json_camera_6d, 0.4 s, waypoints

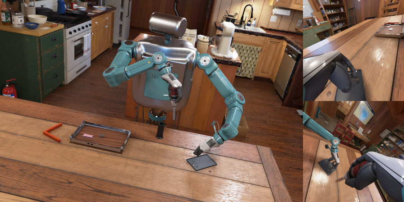R 120 -9 1365, -2 92 39, 66 30 -69, 25, tips 16 25 124, 24 66 125, 5 66 124. L 246 288 1441, -43 59 68, 68 -27 68, 0, tips 18 -39 106, 19 -52 108, 7 -45 63. Base. Camera 911, 12 -89 -44
{"right": {"position": [0.120, -0.009, 1.365], "rotation": [0.752, -0.243, 0.612, 0.658, 0.301, -0.690], "gripper": 0.025, "thumb": [0.016, 0.025, 0.124], "index": [0.024, 0.066, 0.125], "middle": [0.005, 0.066, 0.124]}, "left": {"position": [0.246, 0.288, 1.441], "rotation": [-0.587, -0.757, 0.287, 0.684, -0.274, 0.676], "gripper": 0.000, "thumb": [0.018, -0.039, 0.106], "index": [0.019, -0.052, 0.108], "middle": [0.007, -0.045, 0.063]}, "base": [0.000, 0.000, 0.000]}

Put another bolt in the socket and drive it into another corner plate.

{"right": {"position": [0.126, 0.008, 1.369], "rotation": [0.769, -0.256, 0.586, 0.639, 0.268, -0.721], "gripper": 0.011, "thumb": [0.018, 0.058, 0.111], "index": [0.021, 0.052, 0.120], "middle": [0.006, 0.052, 0.118]}, "left": {"position": [0.193, 0.215, 1.438], "rotation": [-0.304, -0.947, -0.101, 0.747, -0.303, 0.592], "gripper": 0.000, "thumb": [0.018, -0.044, 0.103], "index": [0.020, -0.048, 0.105], "middle": [0.007, -0.044, 0.064]}, "base": [0.000, 0.000, 0.000]}
